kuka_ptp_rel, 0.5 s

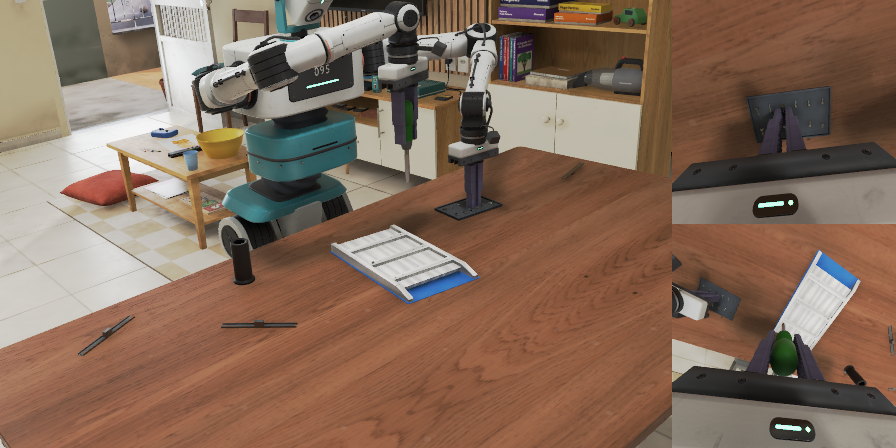R joints 107 10 -83 86 -74 101 -113, 420 10 260, 0 0 -100, 21 -98 0, 35. L joints 96 59 -116 116 84 -70 -129, 393 271 16, 0 0 -100, -12 -99 0, 7. Torso joints 302. Base. Camera 1553 -1097 722, -73 57 -39, 64 77 -7

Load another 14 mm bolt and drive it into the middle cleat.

R: GRIP(0.0)
L: PTP_REL {A1 -0.14, A2 -0.52, A3 0.20, A4 -0.72, A5 0.25, A6 0.02, A7 -0.23}
L: GRIP(6.8)
